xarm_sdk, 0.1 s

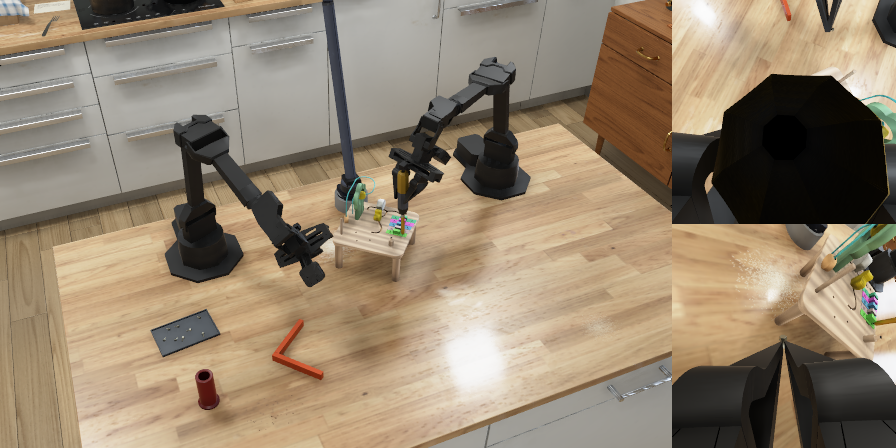R 300 -216 121, -37 56 -74, 18 82 54, 2. L 304 12 232, 13 -42 -90, -94 -34 2, 28. Camera 1589 -671 1310, -73 28 -63, 37 93 -1
right.set_servo_cartesian([299.9, -216.2, 120.7, 144.1, -24.0, -176.0])
right.set_gripper_position(22)
left.set_servo_cartesian([304.1, 11.8, 232.3, 178.7, -26.0, -69.5])
left.set_gripper_position(355)

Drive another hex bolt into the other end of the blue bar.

right.set_servo_cartesian([292.9, -171.1, 125.8, 145.2, -35.9, -182.9])
right.set_gripper_position(0)
left.set_servo_cartesian([303.9, 12.0, 232.2, 178.7, -26.0, -69.5])
left.set_gripper_position(291)
